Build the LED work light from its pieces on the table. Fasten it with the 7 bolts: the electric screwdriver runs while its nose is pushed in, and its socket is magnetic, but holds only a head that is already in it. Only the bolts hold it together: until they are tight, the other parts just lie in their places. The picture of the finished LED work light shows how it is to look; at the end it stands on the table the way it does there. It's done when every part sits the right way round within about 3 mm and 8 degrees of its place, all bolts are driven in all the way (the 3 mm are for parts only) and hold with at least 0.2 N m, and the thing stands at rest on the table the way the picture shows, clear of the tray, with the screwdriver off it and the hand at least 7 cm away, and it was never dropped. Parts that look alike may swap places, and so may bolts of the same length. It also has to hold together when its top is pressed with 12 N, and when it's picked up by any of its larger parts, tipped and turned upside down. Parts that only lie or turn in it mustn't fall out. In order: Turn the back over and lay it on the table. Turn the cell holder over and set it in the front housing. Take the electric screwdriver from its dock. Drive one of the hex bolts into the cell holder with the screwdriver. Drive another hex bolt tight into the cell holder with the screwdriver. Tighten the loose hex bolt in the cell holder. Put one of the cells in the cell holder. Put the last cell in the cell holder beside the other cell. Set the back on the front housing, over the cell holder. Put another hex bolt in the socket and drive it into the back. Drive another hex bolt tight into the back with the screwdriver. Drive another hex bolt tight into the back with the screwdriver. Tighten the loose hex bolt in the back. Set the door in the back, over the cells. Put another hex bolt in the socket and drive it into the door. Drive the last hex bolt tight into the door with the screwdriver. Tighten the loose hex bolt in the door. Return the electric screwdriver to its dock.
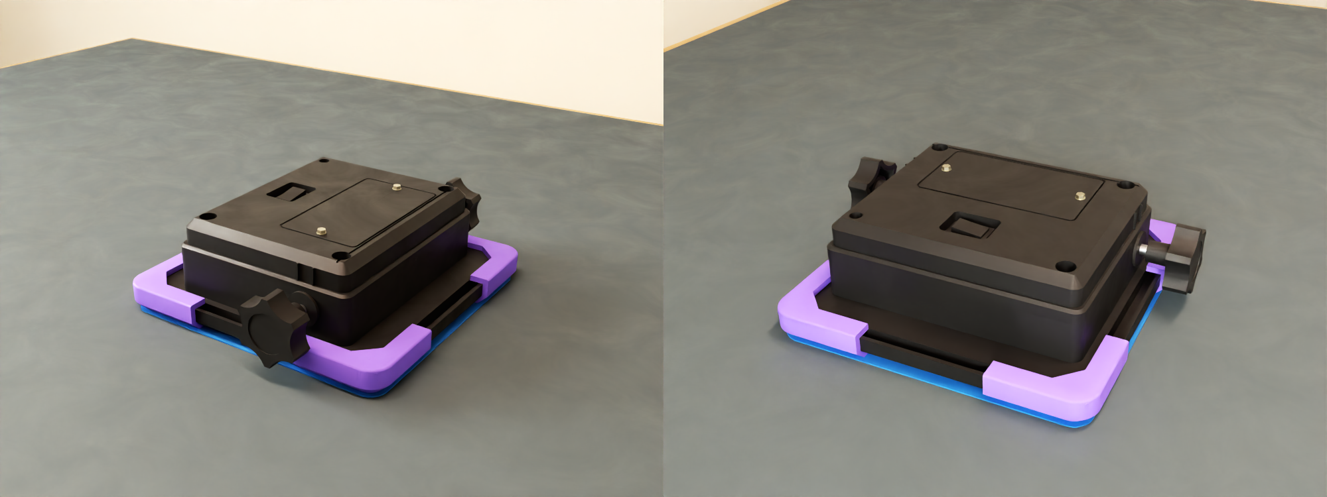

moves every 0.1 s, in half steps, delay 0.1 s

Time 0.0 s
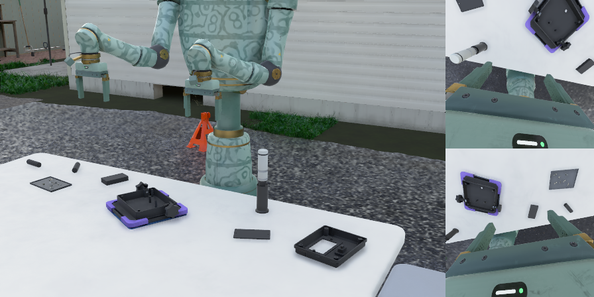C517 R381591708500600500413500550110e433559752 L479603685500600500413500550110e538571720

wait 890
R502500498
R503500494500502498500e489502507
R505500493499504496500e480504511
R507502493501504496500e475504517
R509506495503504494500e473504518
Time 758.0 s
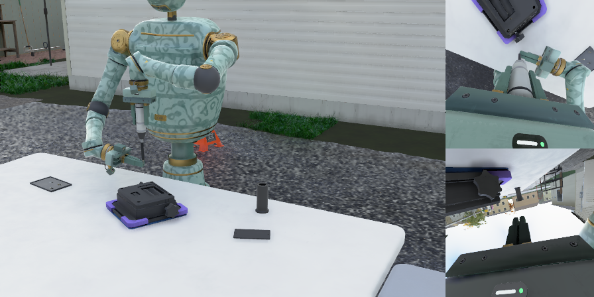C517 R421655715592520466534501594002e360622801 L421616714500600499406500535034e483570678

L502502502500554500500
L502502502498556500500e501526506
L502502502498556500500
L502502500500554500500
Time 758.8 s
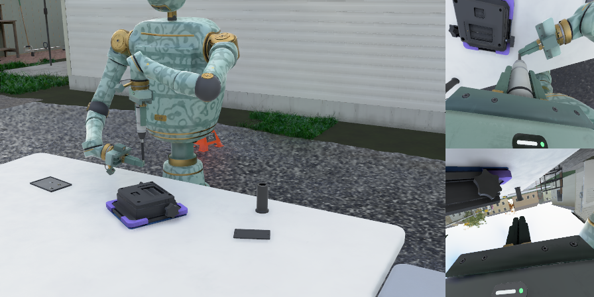C517 R421654714592520466534501594001e360622801 L421616714498600500460500592034e483577680

L500502502500556498500
L500502500500556500500e499524510
L502502500500556500500
L502504500500534500500
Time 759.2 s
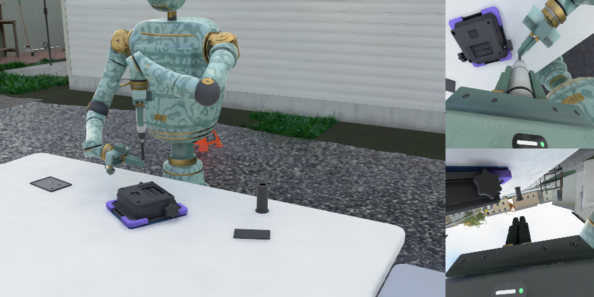C517 R421654714592520466534501594002e360622801 L421616714499600500499500600034e483582681

L500502500498498500500
L500502500498480498500
hold
L502500500500496500500
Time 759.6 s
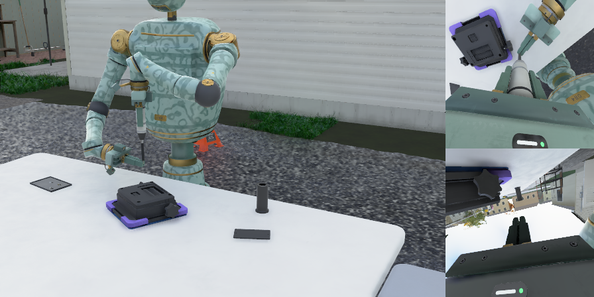C517 R421654714592520466534501594002e361622801 L421616714499600501495499600034e483581681

hold
hold
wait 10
L500500500
L500498498498494500500
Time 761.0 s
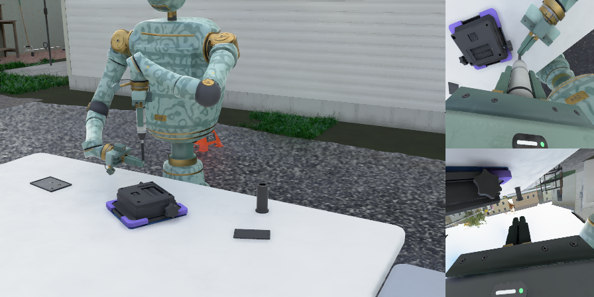C517 R421654714592520466534501594002e360622801 L421616714499600501495499600034e483581681

L500498498498476500500
L502498498498458500500e501488496
L502498498498446500500
L500500500498444500500
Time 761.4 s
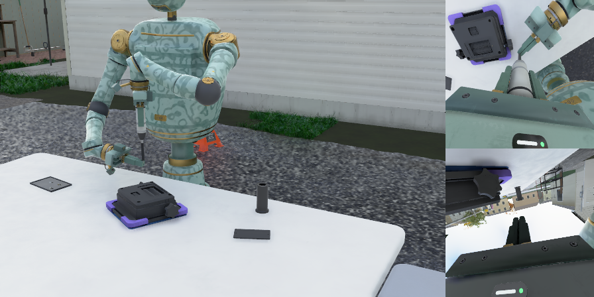C517 R421654714592520466534501594001e361622801 L421616714499600500474499597034e483579680

R500498502 L500500500498446498500
L500500500498446498500e497484495
L500498500498446500500
L502498500498446500500
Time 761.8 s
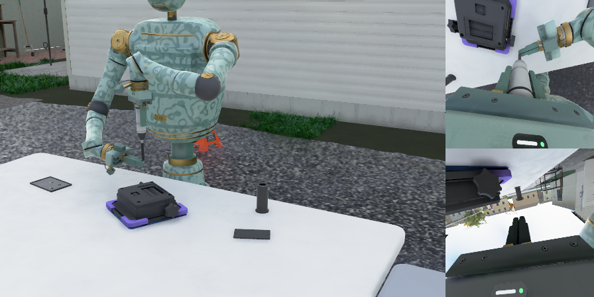C517 R421654714592520466534501594001e361622801 L421616714499600500438500578034e483575679

L502498500498446500500
L502498500500446500500e499484494
L502498500498446500500
L502500500498444500500
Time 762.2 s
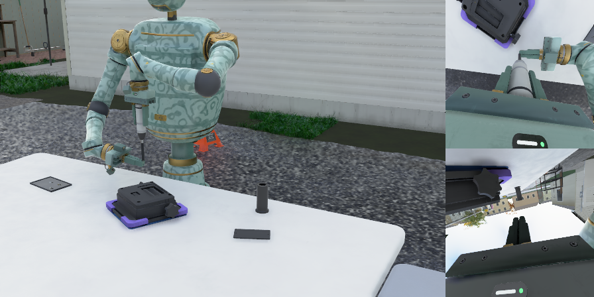C517 R421654714592520466534501594001e360622801 L421616714499600500412500548034e483571678

L500498500500446500500
L500500498500456498500e498488498
L500500500498488498500
L502500500498516500500
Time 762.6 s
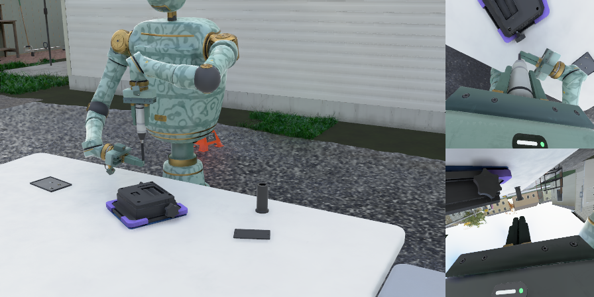C517 R421654714592520466534501594001e360622801 L421616714500600500401500516034e483568677

L502500500498520500500
hold
hold
hold
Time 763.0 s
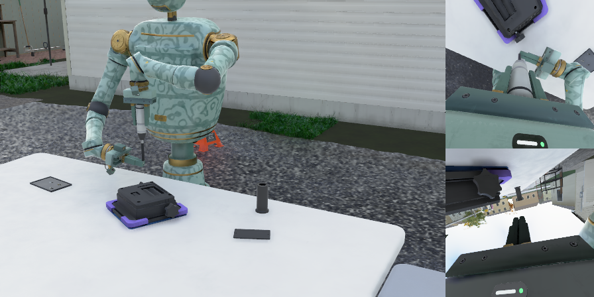C517 R421654714592520466534501594001e360622801 L421617714500600500403500526034e483569677

hold
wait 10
R500500502500500498514
R500500502500500498510
hold
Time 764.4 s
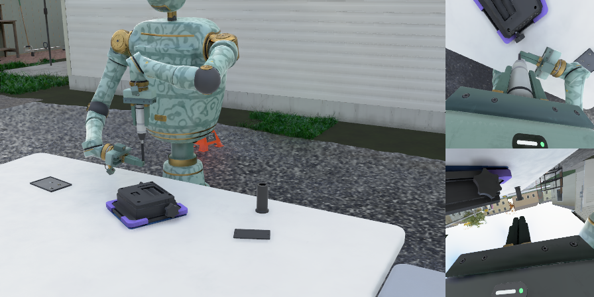C517 R421654714592519466534500594014e361622801 L421617714500600499403500526034e483569677

hold
R496500501 L500492500
R483500508 L501482492500502500500
R462500515500500502500 L503476476500506500500
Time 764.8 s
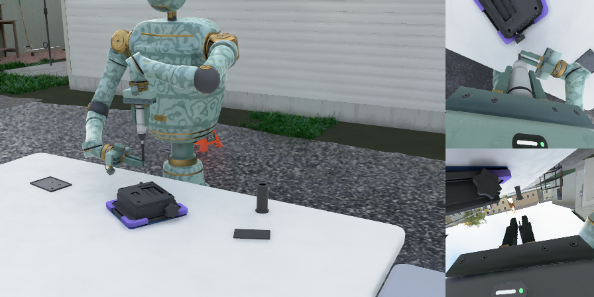C517 R420654715592519466534500594011e360622802 L421616713500600499403500526034e483568677

R440498522499498506500 L507480448500512500500
R424498526498494514500 L511490423500518500500e547512496
R410506524498486528500 L513498407500522500500
R402518523500480540500 L514502401500524500500
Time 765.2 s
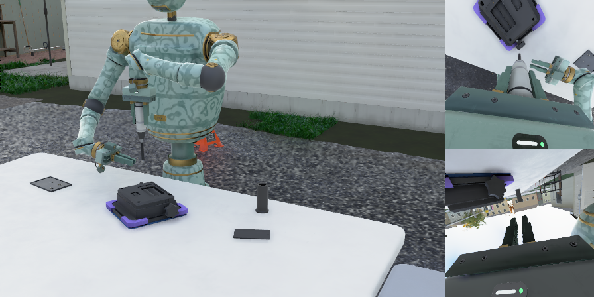C517 R406654719591526469531504595011e351617805 L422613701500600499407500536034e491569676

R395526526499478548500 L510500398498524500500
R391528529499478548500 L506496398498522500500
R391526529499478548500 L506496400498522500500e512516504
R393526530499476548503 L506498400498524502500
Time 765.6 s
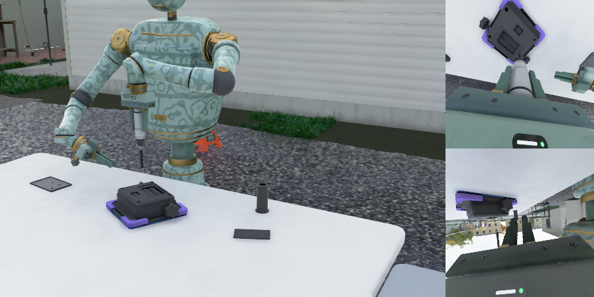C517 R384660725582555482514512598011e339607804 L424613679500600499414500551034e496572677

R395526528499476548500e470470498 L504500400498524502500
R393526528499478548496 L504500400498522500500
R393522528499478550500 L505502406498522500500
R391520529499478550500 L507506420498518500500
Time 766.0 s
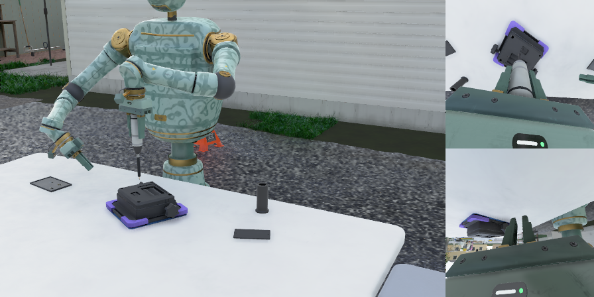C517 R362665731560580493493514599010e333601804 L425614658500600500424500565034e493574677

R387520531499478548500 L507520450498512500500
R385520530499478548500 L503532476
R385518526497478548500 L501538494
R394520524498480546503 L500534500
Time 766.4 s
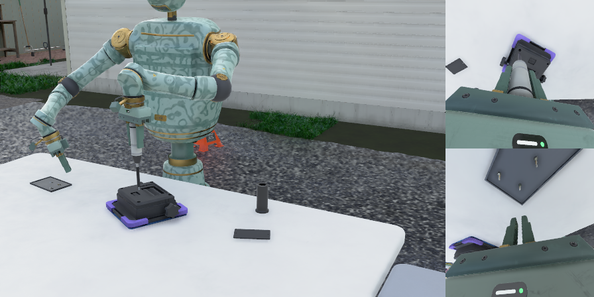C517 R338669737529596500473509596010e329596806 L427620648500600499429500570034e492578679

R408526522498482540503 L499530504
R429530518500486532496 L498524502
R462532511499492520500
R491530505 L500500502
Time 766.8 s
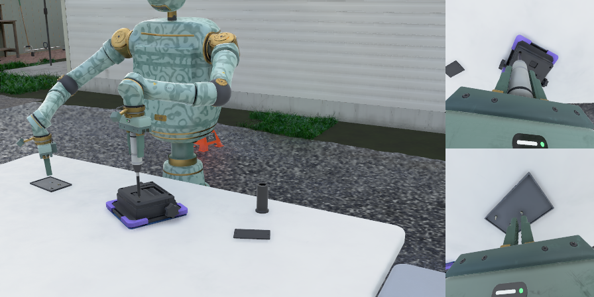C517 R320675741503600501461500592008e329596808 L426626648500600499429500570034e491581680

R504518501
hold
hold
hold
